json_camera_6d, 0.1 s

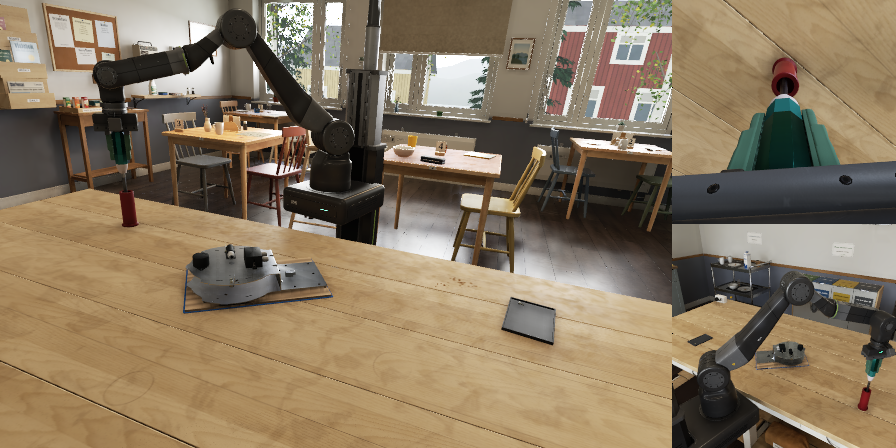R -635 -202 1194, -5 94 35, 92 -9 37, 31. Base. Camera 1227, 5 -94 -34
{"arm": {"position": [-0.635, -0.202, 1.194], "rotation": [-0.377, -0.344, 0.860, 0.925, -0.087, 0.371], "gripper": 0.031}, "base": [0.000, 0.000, 0.000]}

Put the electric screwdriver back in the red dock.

{"arm": {"position": [-0.636, -0.173, 1.204], "rotation": [-0.376, -0.344, 0.860, 0.925, -0.085, 0.371], "gripper": 0.001}, "base": [0.000, 0.000, 0.000]}
